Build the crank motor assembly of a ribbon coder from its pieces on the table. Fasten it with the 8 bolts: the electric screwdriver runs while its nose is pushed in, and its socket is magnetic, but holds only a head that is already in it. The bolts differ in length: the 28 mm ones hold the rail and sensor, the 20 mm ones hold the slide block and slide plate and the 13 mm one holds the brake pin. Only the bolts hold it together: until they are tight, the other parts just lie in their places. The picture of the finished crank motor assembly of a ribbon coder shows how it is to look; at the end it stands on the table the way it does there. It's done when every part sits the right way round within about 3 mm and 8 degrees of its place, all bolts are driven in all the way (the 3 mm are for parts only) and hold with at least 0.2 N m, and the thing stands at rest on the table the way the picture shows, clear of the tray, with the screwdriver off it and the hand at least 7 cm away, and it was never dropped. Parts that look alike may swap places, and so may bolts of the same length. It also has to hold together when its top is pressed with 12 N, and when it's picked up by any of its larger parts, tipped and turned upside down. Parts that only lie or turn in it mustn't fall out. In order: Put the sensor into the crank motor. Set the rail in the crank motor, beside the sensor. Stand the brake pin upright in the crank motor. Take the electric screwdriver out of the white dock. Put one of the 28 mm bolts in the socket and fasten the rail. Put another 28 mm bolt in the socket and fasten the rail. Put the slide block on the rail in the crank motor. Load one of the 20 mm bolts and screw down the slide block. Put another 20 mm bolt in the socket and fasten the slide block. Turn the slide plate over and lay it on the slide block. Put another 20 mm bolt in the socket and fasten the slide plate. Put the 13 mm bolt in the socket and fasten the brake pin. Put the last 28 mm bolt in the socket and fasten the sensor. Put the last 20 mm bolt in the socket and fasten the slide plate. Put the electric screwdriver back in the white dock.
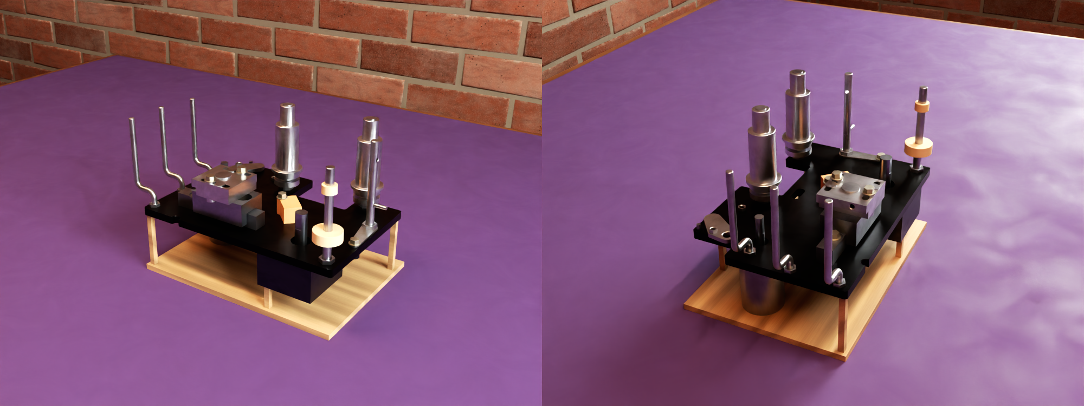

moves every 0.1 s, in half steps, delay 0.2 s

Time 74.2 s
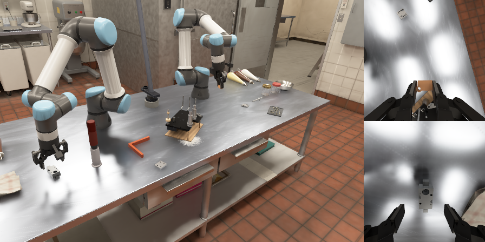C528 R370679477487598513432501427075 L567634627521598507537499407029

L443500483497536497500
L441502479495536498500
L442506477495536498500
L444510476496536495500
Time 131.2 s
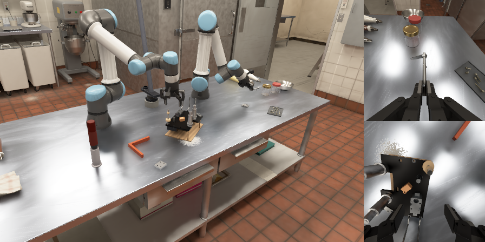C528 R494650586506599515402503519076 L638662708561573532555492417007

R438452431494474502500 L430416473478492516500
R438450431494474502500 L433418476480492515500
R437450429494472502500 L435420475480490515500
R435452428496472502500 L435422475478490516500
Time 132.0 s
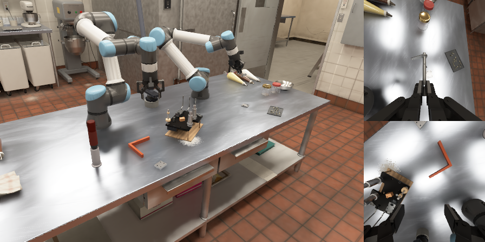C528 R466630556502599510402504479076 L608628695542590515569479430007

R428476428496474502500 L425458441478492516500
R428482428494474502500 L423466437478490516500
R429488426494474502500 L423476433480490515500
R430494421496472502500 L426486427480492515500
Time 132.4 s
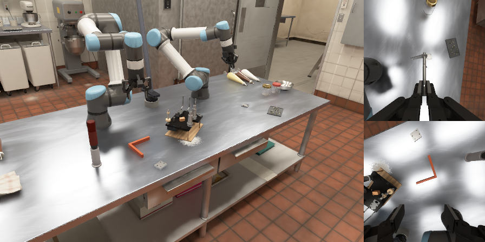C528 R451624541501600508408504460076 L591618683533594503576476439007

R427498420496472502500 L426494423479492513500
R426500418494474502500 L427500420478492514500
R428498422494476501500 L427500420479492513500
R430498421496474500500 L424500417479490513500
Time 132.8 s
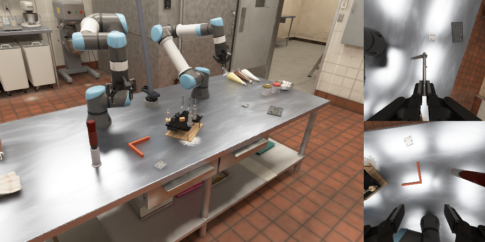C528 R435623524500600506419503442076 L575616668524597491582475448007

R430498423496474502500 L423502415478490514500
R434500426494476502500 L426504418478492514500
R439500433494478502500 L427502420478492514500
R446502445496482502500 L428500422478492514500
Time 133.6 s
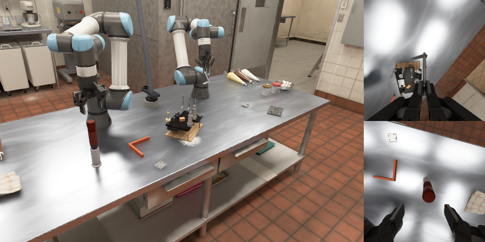C528 R411623499500600501440501420076 L542617633510593464592478469007

R499500498 L440520410477492512500
L446526408477492512500
L450534408478490514500
L455540410476490515500
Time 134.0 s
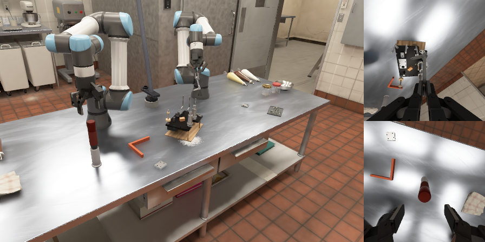C528 R410623498499600501441500420076 L529621614505587452596482479007

L458542411475492513500
L462546410477492512500
L465548406477492512500
L467550407477492512500
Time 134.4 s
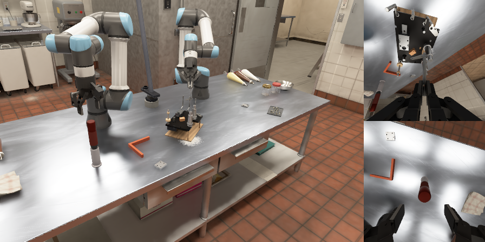C528 R410623498499600501441500420076 L519629595502579439599489488007

L469550411479492511500
L470548415479492511500
L477546431482494510500
L484544452485496506500
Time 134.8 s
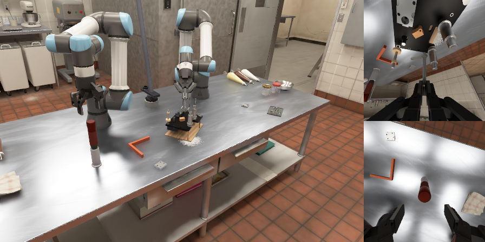C528 R410623498499600501441500420076 L512639576500569428600497496007

L492544471491498504500
L497544482
L498540490
L498532494
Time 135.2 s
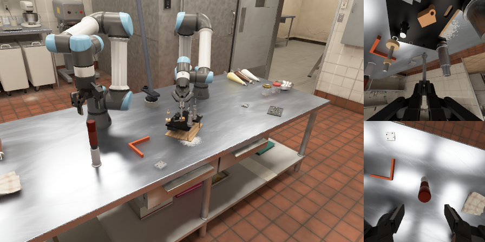C528 R410623498499600501441500420076 L510647569499565424600500499007

L499520498
hold
hold
hold
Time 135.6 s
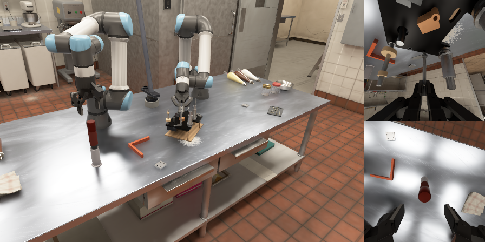C528 R410623498499600501441500420076 L509652568499564424600500498007

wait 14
L500502500
L500506500
L502508499501500502500
L502510499
L500510500
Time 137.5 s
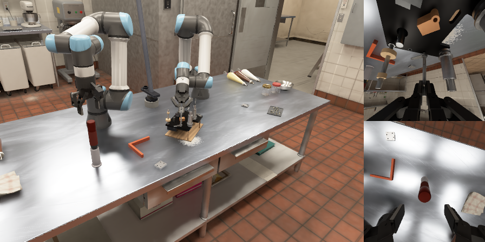C528 R410623498499600501441500420076 L510653568499565424600500498007

L500508500
L500506500
L500506500
L500506500
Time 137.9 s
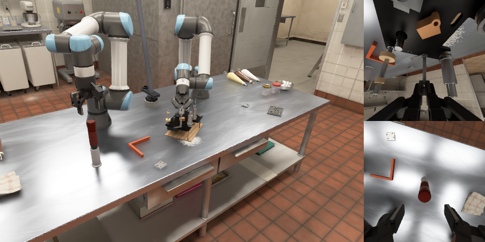C528 R410623498499600501441500420076 L510655568498565424600500498007

L500504500
hold
L500504500502500499500
hold
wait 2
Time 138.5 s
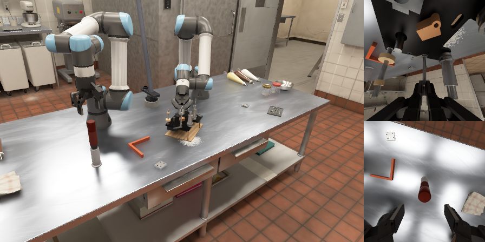C528 R410623498499600501441500420076 L510656568499565424600500498007

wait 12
L500504500500500500514
L500504500500500500509
hold
hold
hold
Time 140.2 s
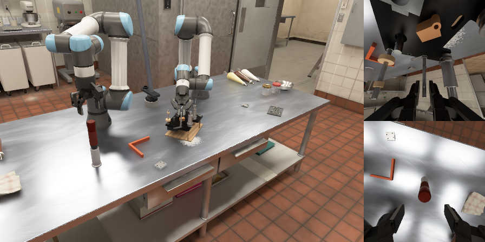C528 R410623498499600501441500420076 L510657568499565424600500498016

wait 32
L500494504
L502478514
L502462521503498501510
L502456514505494502500
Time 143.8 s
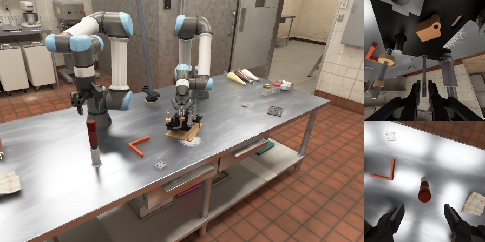C528 R410623498499600501441500420076 L510655569499565424600500498016

L501462506510490504500
L500476500518484507500
L499490498524480510500
L499494498524476510500
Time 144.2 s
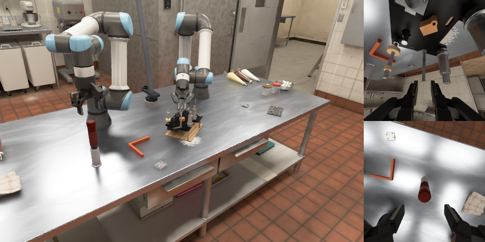C528 R410623498499600501441500420076 L510647571501569427600503504026

L501494497524476510500
L500494496524476510500
L499496494526476511500
L498496494526476511500
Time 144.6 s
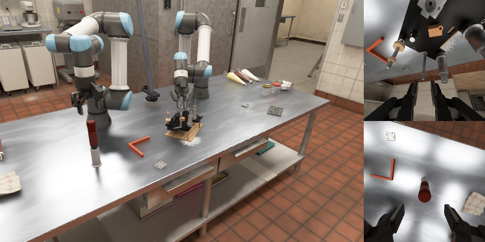C528 R410623498499600501441500420076 L510646571507581442597508523026

L499496494524476511500
L499498494524478511500
L499498494524478511500
L499496492524476511500
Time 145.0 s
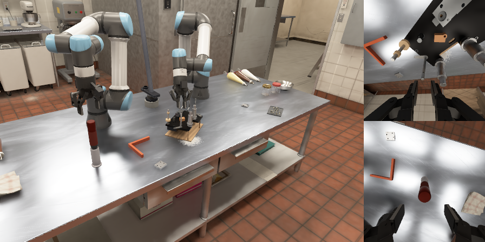C528 R410623498499600501441500420076 L510645569509591459590510542026

L499498492524476510500
L501500493525476509500
L501496493524478511500
L499498494524478511500
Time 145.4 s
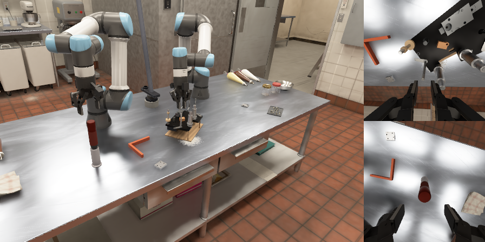C528 R410623498499600501441500420076 L509645568507597478581507559026

L500500496521480508500
L500502496518484507500
L500504496513488505500
L499512494506494504500
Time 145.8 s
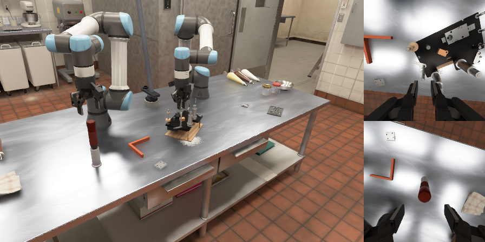C528 R410623498499600501441500420076 L510645567503600494571502571026

L499518494
hold
hold
hold
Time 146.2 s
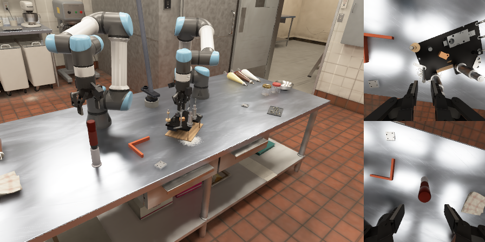C528 R410623498499600501441500420076 L509647566500600500567500574026

hold
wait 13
L500504500
L500512500
L500518500
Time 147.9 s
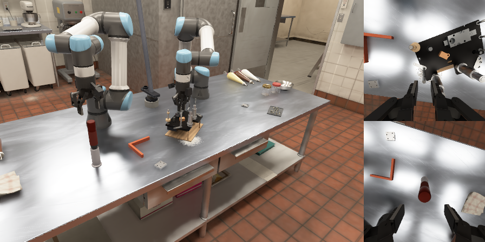C528 R410623498499600501441500420076 L510647565500600500567500574026

L500522500
L500522500
L501518497500498500500
L501512497
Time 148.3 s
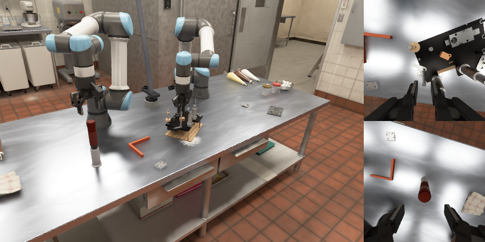C528 R410623498499600501441500420076 L510651565500600500567500574026

L500508500
hold
hold
L500498500
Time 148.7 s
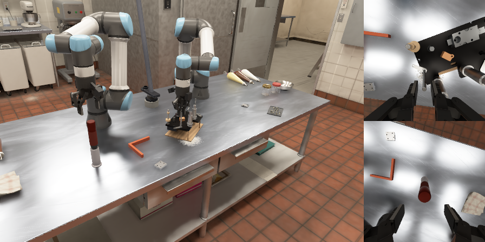C528 R410623498499600501441500420076 L510654565500600500566500575026

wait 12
L500500500500500500480
hold
hold
hold
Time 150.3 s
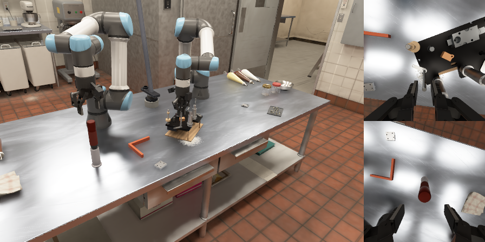C528 R410623498499600501441500420076 L510654565500600500566500575025

hold
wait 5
L500500500500504500500
L500500500500510500500
L500500500500518500500
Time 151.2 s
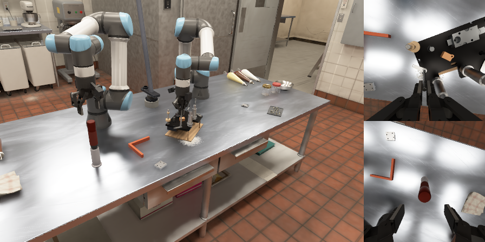C528 R410623498499600501441500420076 L510654565500600500567500574007

L500500500500528500500
L500500500500532500500
L500500500500534500500
L500500500500534500500
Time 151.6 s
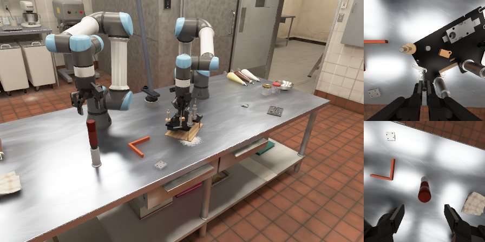C528 R410623498499600501441500420076 L510654565500600500580500560007

L500500500500536500500
L500500500502536499500
L500500500502534499500
L500500500500530500500
